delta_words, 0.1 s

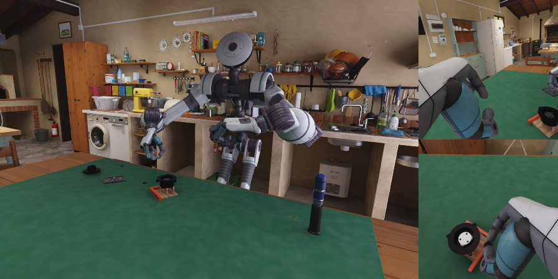R -258 369 1227, 52 85 -12, -59 26 -76, 4, tips 23 40 134, 27 72 135, 9 56 79. L 44 216 920, -51 79 33, 85 41 34, 11, tips 24 -35 133, 26 -81 135, 8 -54 93. Base. Camera 531, 1 21 98, 100 -2 0

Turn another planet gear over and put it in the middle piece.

R left 7 down 35 away 31 tipaway 1 ccw 3 tipleft 9 close 4t501506497i501494498m500499501 L right 16 down 9 near 6 tipnear 4 ccw 3 tipright 8t500500500i500500500m500500499 B500500500
